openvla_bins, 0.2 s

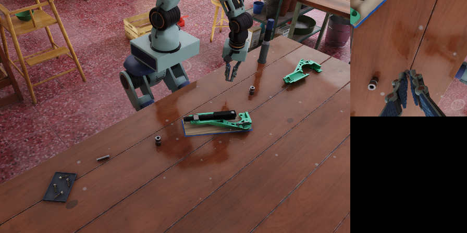R 243 -177 1348, 0 60 80, -96 -21 16, 8. Base. Camera 880, 0 -74 -68

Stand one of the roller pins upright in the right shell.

134 136 110 100 125 136 0 128 128 128
